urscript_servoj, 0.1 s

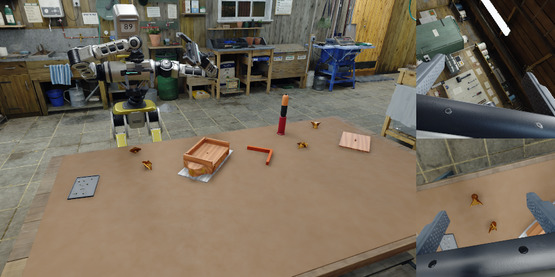R joints 114 7 -84 80 -67 103 -103, 403 28 1079, 0 0 -100, 0 100 0, 110. L joints 50 76 -30 115 31 13 -50, 478 245 1268, 60 -64 48, -62 1 78, 110. Torso joints 338. Base. Camera 1739 -52 1407, -85 28 -44, 32 95 0
servoj([1.9935, 0.1261, -1.4593, 1.3970, -1.1770, 1.7937, -1.8022]) # right
rq_move(0) # right
servoj([0.8812, 1.3321, -0.5198, 2.0033, 0.5374, 0.2221, -0.8745]) # left
rq_move(0) # left
set_torso([0.338])
set_base([0.000, 0.000, 0.0000])

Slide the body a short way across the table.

servoj([1.9926, 0.1258, -1.4603, 1.3972, -1.1779, 1.7925, -1.8024]) # right
servoj([1.0597, 1.2905, -0.7206, 1.9542, 0.3024, 0.3477, -0.9490]) # left
